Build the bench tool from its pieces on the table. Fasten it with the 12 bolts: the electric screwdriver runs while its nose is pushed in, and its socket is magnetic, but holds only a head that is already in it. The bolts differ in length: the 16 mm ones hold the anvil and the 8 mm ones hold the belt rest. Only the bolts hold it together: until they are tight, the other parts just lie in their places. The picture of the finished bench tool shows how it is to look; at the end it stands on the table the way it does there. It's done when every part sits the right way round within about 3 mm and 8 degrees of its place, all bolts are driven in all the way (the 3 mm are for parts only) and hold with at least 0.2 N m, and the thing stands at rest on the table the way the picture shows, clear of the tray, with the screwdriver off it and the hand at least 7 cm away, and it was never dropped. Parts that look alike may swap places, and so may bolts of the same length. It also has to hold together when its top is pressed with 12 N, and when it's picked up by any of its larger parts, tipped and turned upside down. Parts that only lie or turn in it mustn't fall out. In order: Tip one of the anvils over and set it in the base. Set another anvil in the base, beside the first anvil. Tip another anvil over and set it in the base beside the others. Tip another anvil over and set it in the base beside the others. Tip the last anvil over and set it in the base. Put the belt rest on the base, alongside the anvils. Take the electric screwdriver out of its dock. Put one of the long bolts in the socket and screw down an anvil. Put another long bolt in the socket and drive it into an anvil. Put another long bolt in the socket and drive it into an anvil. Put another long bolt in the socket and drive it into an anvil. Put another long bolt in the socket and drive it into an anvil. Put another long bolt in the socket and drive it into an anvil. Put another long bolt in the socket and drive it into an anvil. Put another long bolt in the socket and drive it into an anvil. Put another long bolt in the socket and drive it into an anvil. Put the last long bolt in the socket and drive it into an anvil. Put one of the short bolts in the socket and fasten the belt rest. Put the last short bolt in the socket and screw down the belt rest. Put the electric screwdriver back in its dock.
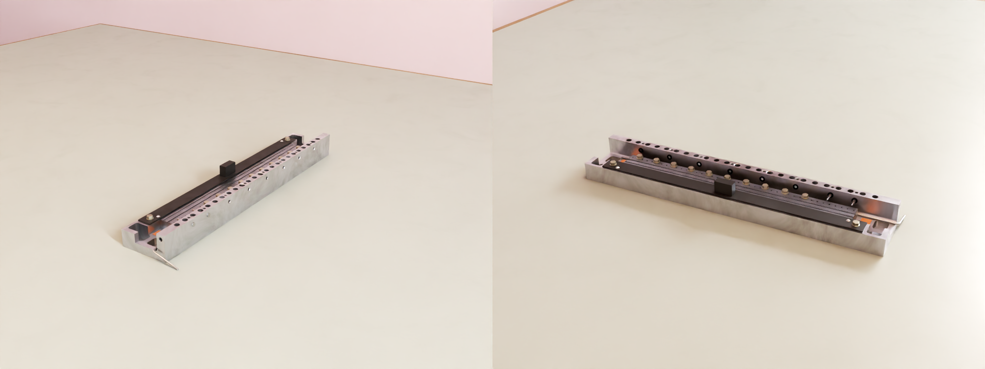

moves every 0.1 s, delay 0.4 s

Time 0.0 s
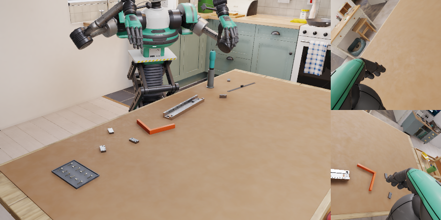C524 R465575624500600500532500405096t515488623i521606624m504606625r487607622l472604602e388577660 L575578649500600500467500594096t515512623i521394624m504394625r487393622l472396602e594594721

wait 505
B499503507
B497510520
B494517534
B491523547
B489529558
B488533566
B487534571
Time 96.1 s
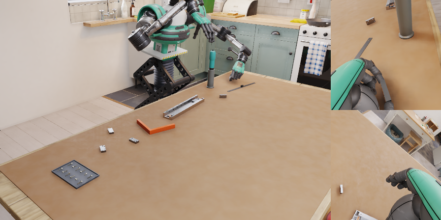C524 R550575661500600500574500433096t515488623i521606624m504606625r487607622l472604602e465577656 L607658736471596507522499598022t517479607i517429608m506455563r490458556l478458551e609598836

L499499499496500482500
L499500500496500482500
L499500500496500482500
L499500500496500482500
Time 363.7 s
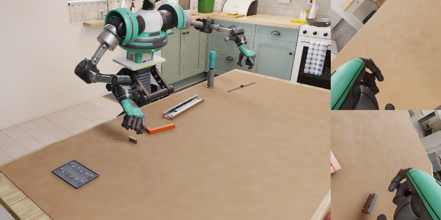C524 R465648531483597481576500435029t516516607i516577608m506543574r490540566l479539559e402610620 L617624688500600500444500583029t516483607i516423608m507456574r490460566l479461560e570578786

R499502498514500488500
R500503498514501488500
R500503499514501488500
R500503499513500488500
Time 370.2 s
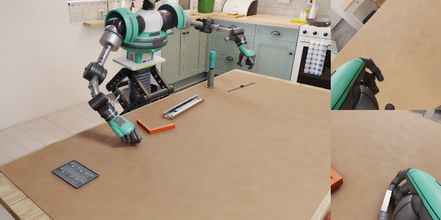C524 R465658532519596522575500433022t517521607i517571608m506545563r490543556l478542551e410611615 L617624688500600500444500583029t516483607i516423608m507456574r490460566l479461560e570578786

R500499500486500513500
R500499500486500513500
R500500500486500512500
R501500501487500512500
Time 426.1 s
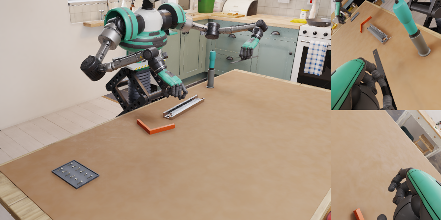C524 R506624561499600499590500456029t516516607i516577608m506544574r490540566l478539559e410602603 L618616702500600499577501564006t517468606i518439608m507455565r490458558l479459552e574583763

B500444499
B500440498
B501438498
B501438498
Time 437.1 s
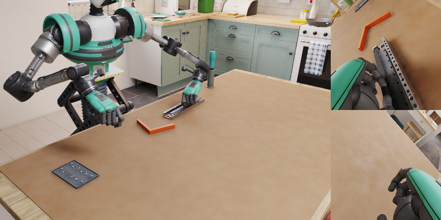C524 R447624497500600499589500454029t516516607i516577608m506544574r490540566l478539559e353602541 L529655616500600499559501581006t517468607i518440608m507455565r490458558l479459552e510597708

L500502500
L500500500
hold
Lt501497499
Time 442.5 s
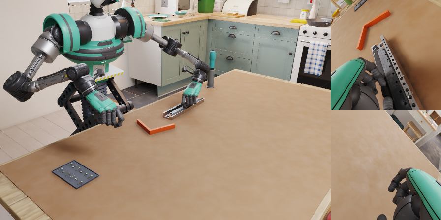C524 R447624497500600499589500454029t516516607i516577608m506544574r490540566l479539559e353602541 L529656616500600499559501581013t517473607i517434608m507456568r490458559l479460554e510598708

Lm500500501
L500499500
L499498501
L499497501
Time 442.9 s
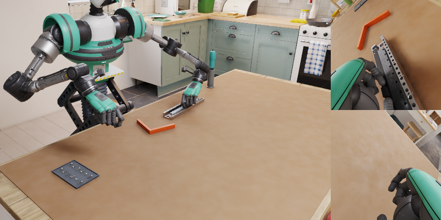C524 R447624497500600499589500454029t516516607i516577608m506544574r490540566l479539559e353602541 L529656616500600499559501581014t517473606i517433608m507456573r490460566l479461559e510598708

hold
hold
hold
hold
hold
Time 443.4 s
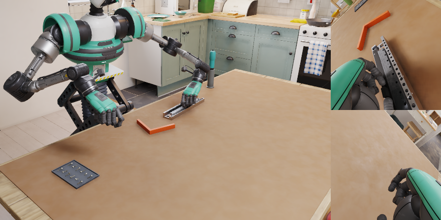C524 R447624497500600499589500454029t516516607i516577608m506544574r490540566l479539559e353602541 L529655616500600499559501581014t517473606i517433608m507456574r490460566l479461559e510597708

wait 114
L500493499
L499482499
L505472495
L513466489
L520464481
L524465475500500500500
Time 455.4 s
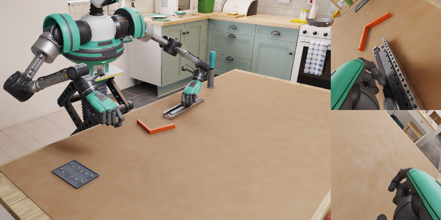C524 R447624497500600499589500454029t516516607i516577608m506544574r490540566l479539559e353602541 L529650616500600499559501581014t517473606i517433608m507456574r490460566l479461559e510596708

L527466473
L528465475
L529465477
L528465479
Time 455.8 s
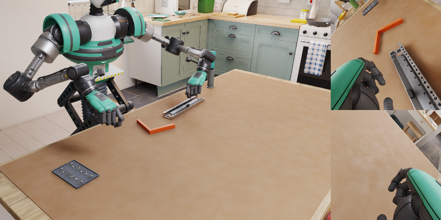C524 R447624497500600499589500454029t516516607i516577608m506544574r490540566l479539559e353602541 L538635607500600499559501581014t517473606i517433608m507456574r490460566l479461559e515595699

L526466479
L525468478
L521473480
L516480486
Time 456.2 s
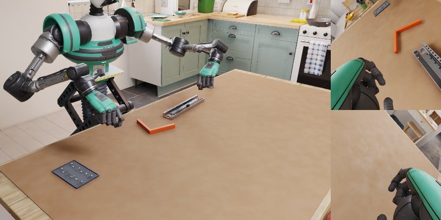C524 R447624497499600499589500454029t516516607i516577608m506544574r490540566l479539559e353602541 L549622598499600499559501581014t517473606i517433608m507456574r490460566l479461559e520591682

L510488493
hold
hold
L500500500
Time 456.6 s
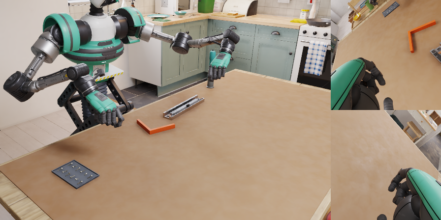C524 R447624497499600499589500454029t516516607i516577608m506544574r490540566l479539559e353602541 L558610590499600499559501581014t517473606i517433608m507456574r490460566l479461559e522582667

hold
hold
hold
hold
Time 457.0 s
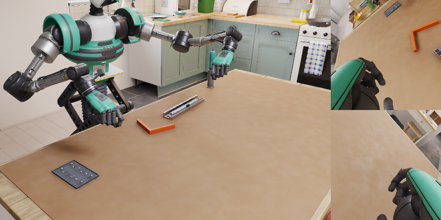C524 R447624497500600499589500454029t516516607i516577608m506544574r490540566l479539559e353602541 L560609589500600499559501581014t517473606i517433608m507456574r490460566l479461559e522581666

hold
B499503500
B496508500
B492514501
B489519502
B487525502
B484530501
B481535501
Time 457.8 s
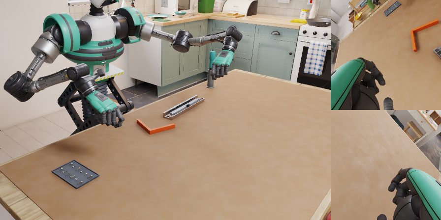C524 R448624500500600499589500454029t516516607i516577608m506544574r490540566l479539559e354602545 L560609592500600500558500581014t517473606i517432608m507456574r490460566l479461559e523581670

B479539502
B478543503
B476546503
B474548503
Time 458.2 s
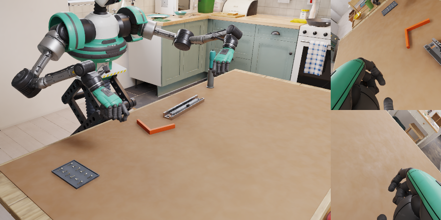C524 R452624512500600499589500455029t516516607i516577608m506544574r490540566l479539559e358602558 L564609605500600499558501581014t517473606i517433608m507456574r490460566l479461559e527581684

B474549503
B474549503
B474549503
B474549503
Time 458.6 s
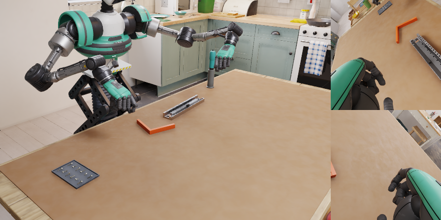C524 R459624534500600499590500456029t516516607i516577608m506544574r490540566l479539559e365602579 L570609627500600499557501582014t517473606i517433608m507456574r490460566l479461559e532581707

B475548502
B476545502
B478541503
B480537502
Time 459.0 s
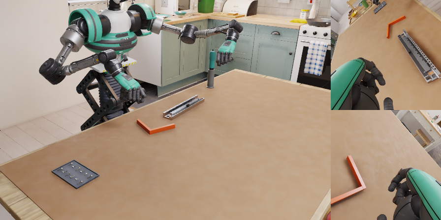C524 R466624558500600499590500456029t516516607i516577608m506544574r490540566l479539559e371602602 L576609652500600499557501582014t517473606i517433608m507456574r490460566l479461559e538581731

B482534502
B484529502
B487523501
B491518501
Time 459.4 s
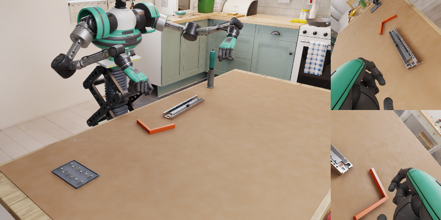C524 R472624579500600499590500457029t516516607i516577608m506544574r490540566l479539559e377602622 L581609675500600499556501583014t517473606i517433608m507456574r490460566l479461559e542581752

B494512501
B497506500
hold
hold
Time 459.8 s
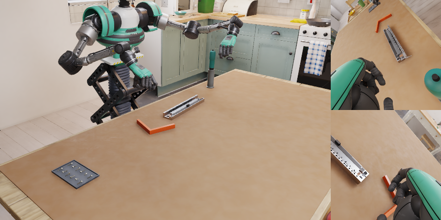C524 R475624593499600499590500457029t516516607i516577608m506544574r490540566l479539559e380602634 L584609689500600499556501583014t517473606i517433608m507456574r490460566l479461559e545581764

hold
hold
hold
hold
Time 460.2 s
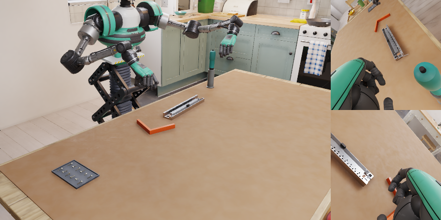C524 R476624595500600499591500457029t516516607i516577608m506544574r490540566l479539559e380602635 L585609691500600499556501583014t517473606i517433608m507456574r490460566l479461559e545581766

hold
hold
hold
hold
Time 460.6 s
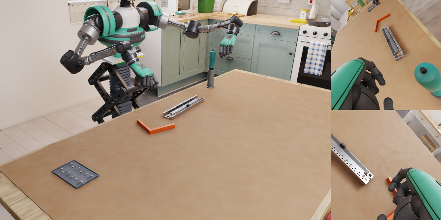C524 R476624595500600499591500457029t516516607i516577608m506544574r490540566l479539559e380602635 L585609691500600499556501583014t517473606i517433608m507456574r490460566l479461559e545581766

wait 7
L500500500500500501500
L500499501500498504500
L500499502500495507500
L500499503499493511500
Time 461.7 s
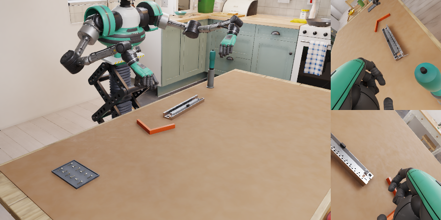C524 R476624595500600499591500457029t516516607i516577608m506544574r490540566l479539559e380602635 L585609691500600499556501583014t517473606i517433608m507456574r490460566l479461559e545581766

L501500504499492514500t500501500
L501500505500491516500
L501500505500491516500
L501500506500491516500
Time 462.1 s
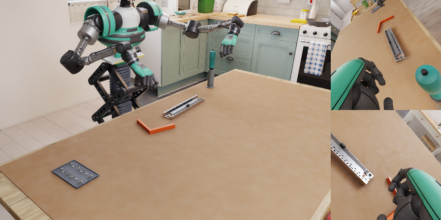C524 R476624595500600499591500457029t516516607i516577608m506544574r490540566l479539559e380602635 L585609692487599498548508587014t517473606i517432608m507456574r490460566l479461559e545581765

L501499505499490516500i500499500
L501500505499490515500
L501500505500491515500
L501501506500491516500
